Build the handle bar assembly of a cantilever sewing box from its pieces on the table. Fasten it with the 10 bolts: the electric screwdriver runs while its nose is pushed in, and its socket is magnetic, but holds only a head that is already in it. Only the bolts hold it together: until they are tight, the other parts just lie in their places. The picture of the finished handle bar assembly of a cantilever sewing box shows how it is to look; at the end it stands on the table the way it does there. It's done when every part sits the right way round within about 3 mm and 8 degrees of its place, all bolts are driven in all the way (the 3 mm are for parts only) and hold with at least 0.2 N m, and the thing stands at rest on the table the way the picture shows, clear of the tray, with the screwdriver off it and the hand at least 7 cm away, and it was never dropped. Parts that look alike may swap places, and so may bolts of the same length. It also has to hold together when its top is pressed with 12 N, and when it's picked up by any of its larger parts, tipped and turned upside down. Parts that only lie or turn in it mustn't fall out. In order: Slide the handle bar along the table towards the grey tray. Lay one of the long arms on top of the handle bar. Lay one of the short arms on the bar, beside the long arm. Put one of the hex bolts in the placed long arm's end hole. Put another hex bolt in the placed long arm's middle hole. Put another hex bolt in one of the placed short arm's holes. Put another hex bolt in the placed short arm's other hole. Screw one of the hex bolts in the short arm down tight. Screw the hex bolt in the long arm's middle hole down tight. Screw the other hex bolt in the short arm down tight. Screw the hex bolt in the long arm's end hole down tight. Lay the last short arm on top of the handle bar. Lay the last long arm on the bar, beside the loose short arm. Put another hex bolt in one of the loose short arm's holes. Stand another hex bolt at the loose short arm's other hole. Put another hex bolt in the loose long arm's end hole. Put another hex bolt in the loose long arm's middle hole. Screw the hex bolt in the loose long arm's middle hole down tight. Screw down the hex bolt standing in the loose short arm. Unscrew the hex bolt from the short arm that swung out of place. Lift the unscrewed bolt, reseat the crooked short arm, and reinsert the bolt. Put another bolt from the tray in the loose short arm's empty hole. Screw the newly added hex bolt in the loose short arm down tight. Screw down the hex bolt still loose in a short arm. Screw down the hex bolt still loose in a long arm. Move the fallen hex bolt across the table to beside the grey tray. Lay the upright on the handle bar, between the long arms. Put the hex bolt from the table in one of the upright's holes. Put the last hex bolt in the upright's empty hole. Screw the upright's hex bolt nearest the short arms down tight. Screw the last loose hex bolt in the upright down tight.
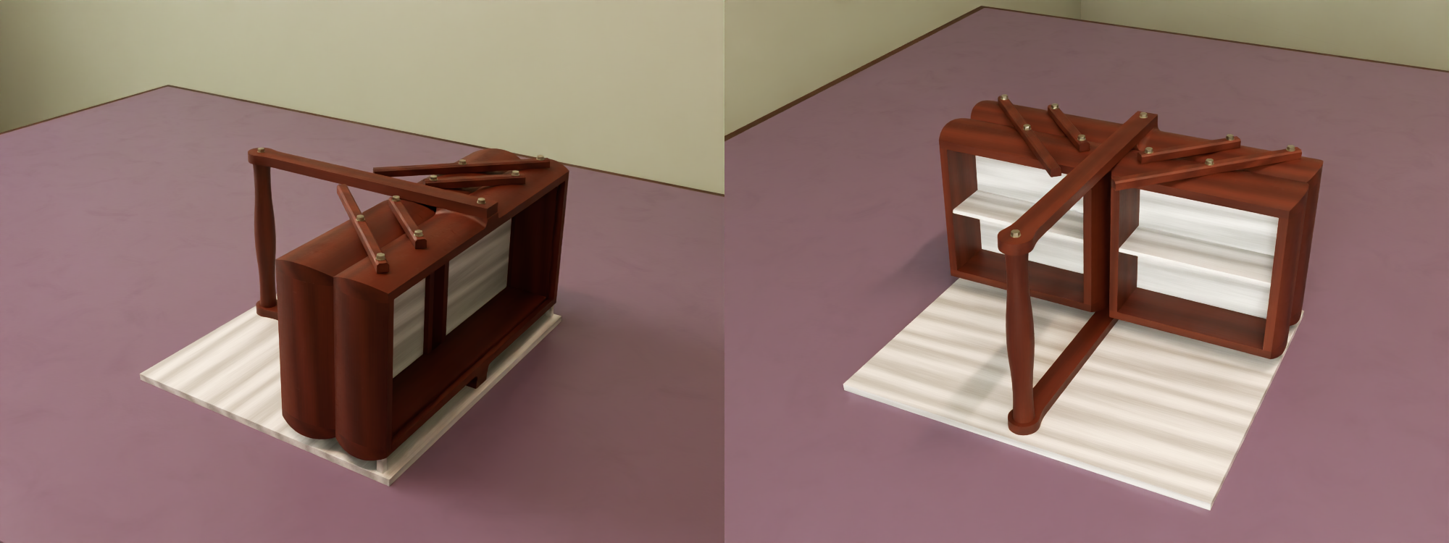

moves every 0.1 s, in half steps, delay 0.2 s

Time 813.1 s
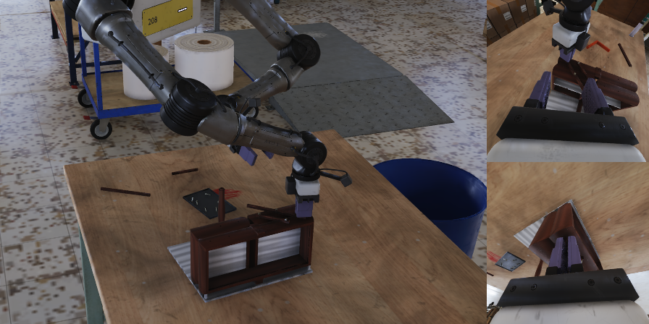C527 R546748660500600496514496401006e476665640 L521723692562538432426500432054e547683781

hold
hold
hold
hold
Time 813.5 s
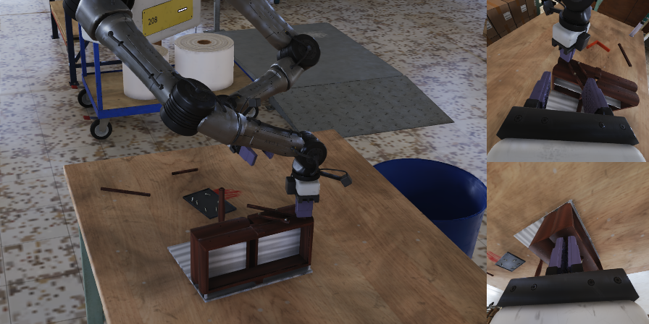C527 R546748660500600496514496401006e476665640 L521723692562538432426500432054e547683781

hold
R500500500500504500500
R500500500500540500500
R500500500500586500500
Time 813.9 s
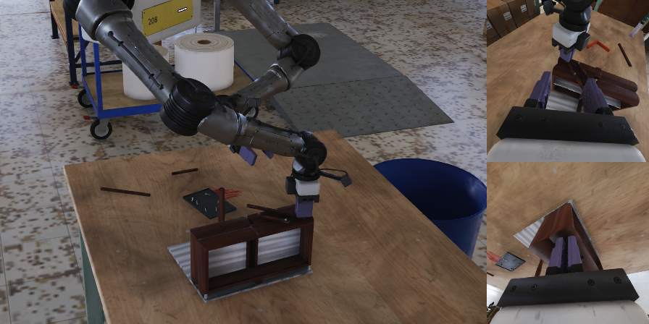C527 R546748660500600496509496400006e476665640 L521723692562538432426500432054e547683781

R500500500500612500500
R500500500500618500500
R500500500500620500500
R500500500500620500500e493512502
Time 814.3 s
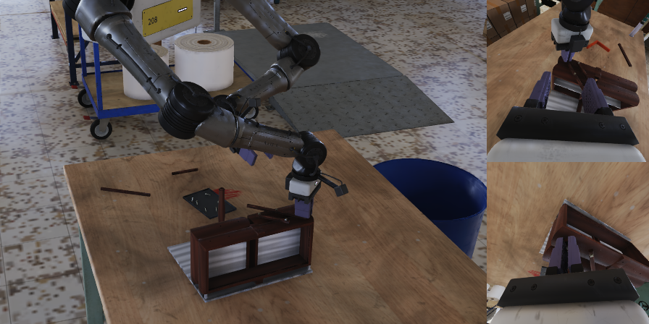C527 R545748661497600498433496426006e475668641 L521723692562538432426500432054e547683781

R500498500500618500500
R500498500500618500500
R500498500500620500500
R500498500500620500500
